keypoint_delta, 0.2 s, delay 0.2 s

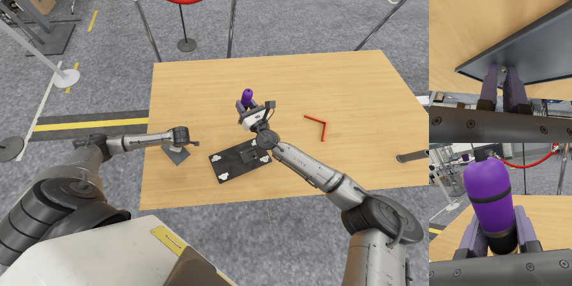R 114 463 351, -44 -3 90, 90 0 44, 36. L -221 733 272, -43 90 8, -16 1 -99, 12. Base. Head 34 68. Camera 1515, 0 93 37, 100 0 0

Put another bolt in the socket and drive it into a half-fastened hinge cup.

R500499500532501516468501484 L499495499501501495502501503 B500500500
